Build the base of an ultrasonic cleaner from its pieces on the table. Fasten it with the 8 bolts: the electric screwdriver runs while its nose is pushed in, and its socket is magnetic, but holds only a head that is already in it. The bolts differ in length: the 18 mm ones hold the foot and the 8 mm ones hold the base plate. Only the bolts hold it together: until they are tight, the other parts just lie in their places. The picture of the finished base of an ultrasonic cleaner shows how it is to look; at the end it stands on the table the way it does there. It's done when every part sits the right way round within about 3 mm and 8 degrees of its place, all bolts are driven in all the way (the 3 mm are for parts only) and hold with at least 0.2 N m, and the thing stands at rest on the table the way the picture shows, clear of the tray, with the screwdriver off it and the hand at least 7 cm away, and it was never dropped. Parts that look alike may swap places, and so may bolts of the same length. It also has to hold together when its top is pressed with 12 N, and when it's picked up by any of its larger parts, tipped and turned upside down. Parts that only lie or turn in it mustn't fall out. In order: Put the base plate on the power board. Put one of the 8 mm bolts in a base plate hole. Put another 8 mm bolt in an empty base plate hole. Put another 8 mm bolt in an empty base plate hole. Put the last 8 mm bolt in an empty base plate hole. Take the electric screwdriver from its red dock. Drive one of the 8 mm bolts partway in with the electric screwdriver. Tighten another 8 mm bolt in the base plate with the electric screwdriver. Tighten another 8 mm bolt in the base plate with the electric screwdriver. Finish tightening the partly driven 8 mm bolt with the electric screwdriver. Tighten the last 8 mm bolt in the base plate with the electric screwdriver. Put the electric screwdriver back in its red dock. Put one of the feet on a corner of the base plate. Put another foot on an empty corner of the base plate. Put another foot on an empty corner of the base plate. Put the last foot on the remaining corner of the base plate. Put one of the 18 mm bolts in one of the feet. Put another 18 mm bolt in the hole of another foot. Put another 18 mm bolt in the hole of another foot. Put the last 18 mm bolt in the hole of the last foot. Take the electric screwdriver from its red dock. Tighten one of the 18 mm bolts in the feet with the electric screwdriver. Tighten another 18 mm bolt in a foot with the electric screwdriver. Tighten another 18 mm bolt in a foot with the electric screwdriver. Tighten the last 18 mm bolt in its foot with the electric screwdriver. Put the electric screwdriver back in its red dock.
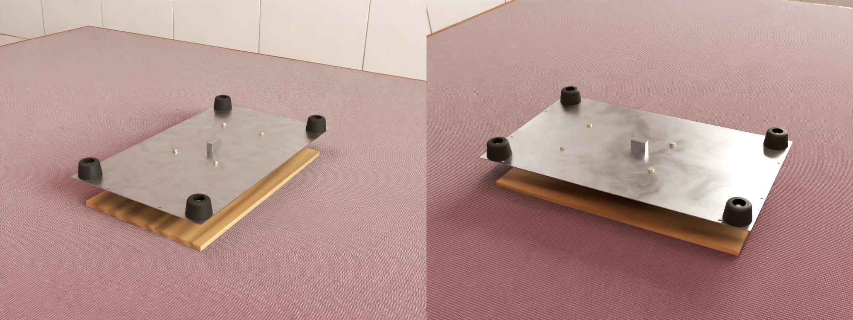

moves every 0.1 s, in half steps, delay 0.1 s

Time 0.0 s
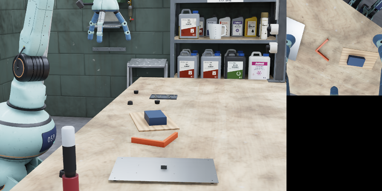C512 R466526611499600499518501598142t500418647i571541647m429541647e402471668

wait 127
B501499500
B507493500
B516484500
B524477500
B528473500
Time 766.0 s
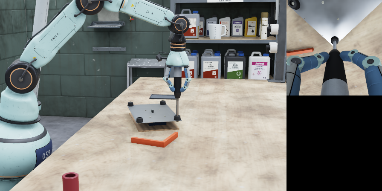C512 R532579646499600500591501541024t500481645i518510646m483512646e450494631

hold
R502508500
R502508502i462484471
hold
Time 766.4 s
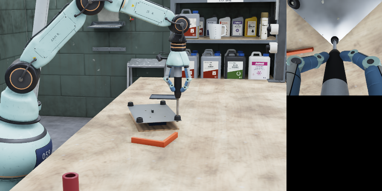C512 R533579646499600500591501541024t500481645i518510646m483512646e451494631

R500508500
R500508498
hold
hold
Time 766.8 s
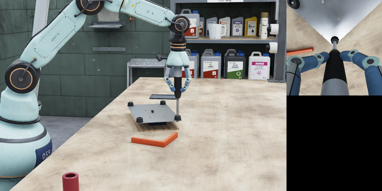C512 R532579646499600500591501541024t500481645i518510646m483512646e450494631

Rm537480470
hold
hold
hold
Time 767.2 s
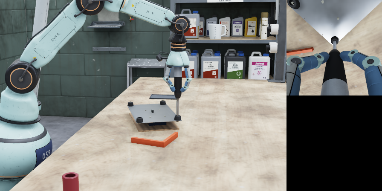C512 R533579646499600500591501541024t500481645i518510646m483511646e451494631

Rt501525485
hold
hold
Rm537481471
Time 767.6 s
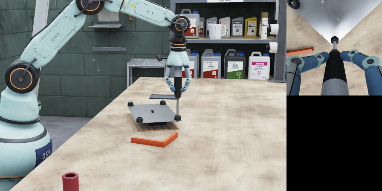C512 R533579646499600500591501541024t500481645i518510646m483511646e451494631

hold
Rm537481470
hold
R502508500
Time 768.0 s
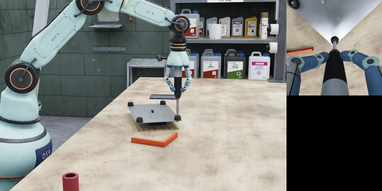C512 R533579646499600500591501541024t500481645i518510646m483511646e451494631

R506508500
hold
hold
Rm537481471
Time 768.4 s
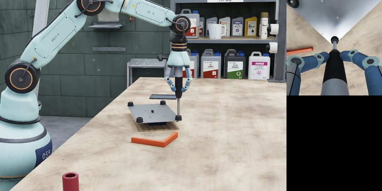C512 R533579646499600500591501541024t500481645i518510646m483512646e451494631

R500508502
R498510502
R498508502
R498508502t501525486
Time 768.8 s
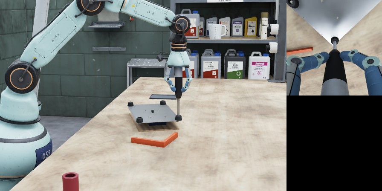C512 R533579646499600500591501541024t500481645i518510646m483512646e451494632

R498508502t501525486
R496508502t501525486
Rt501525486
R498508500t501525486
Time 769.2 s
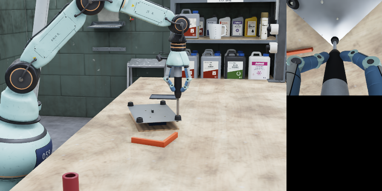C512 R532579646499600500591501541024t500482645i518510646m483512646e450494632

Rt501525486
R498508498
hold
R498510498
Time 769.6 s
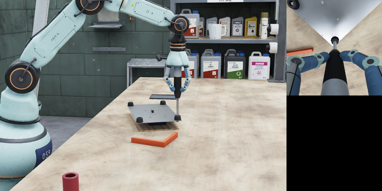C512 R532579646499600500591501541024t500482645i518510646m483512646e450493631

R498510498t501524486
R500508496t501524486
Rt501524486
Rt501524486
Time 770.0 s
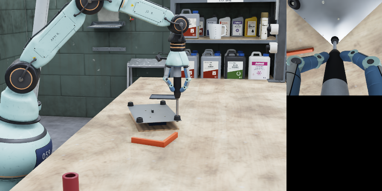C512 R532579645499600500591501541024t500481645i518510646m483512646e450493631

R502510498m537480470
hold
R504508498t501524486
Rt501524486
